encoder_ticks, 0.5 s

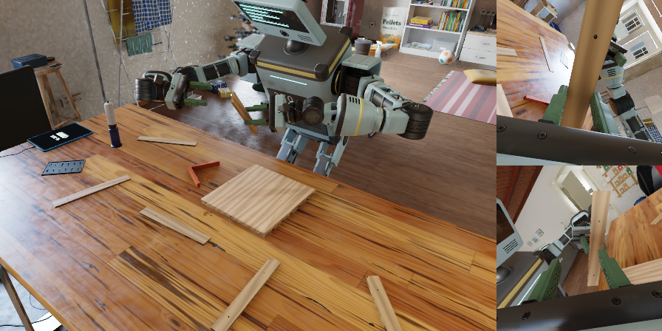R joints 112 22 -61 52 -23 90 -45, 585 -61 367, -42 91 0, 79 37 -50, 56. L joints 119 57 -85 120 -81 14 -145, 531 72 309, 42 -89 -18, -61 -42 67, 35. Torso joints 359. Base. Camera 1431 747 818, -68 -51 -53, -60 80 1
3324,2299,1356,2643,1787,3070,1535,56,3400,2701,1084,3417,1128,2213,395,35,359,0,0,2048

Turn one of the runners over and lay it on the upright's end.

3315,2297,1356,2673,1784,3041,1541,56,3289,2586,1199,3396,711,2181,622,1,360,0,0,2048
